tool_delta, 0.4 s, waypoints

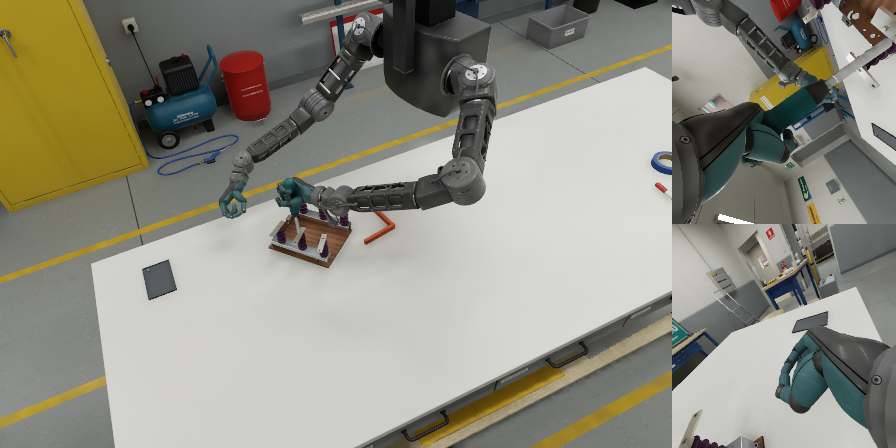R -445 1234 1258, 42 48 -77, -89 4 -46, 0, tips 18 39 106, 19 51 108, 7 43 70, -10 41 62. L -279 1035 1129, -97 4 -24, 24 -3 -97, 0, tips 36 -63 103, 20 -36 69, 5 -35 69, -9 -33 62. Base. Camera 1340, -6 71 70, 100 8 0

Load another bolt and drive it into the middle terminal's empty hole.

R500500500t500501500i501498499m500500499r500500500 L501499502500501500500t499498499i502492488m500488491r499492491
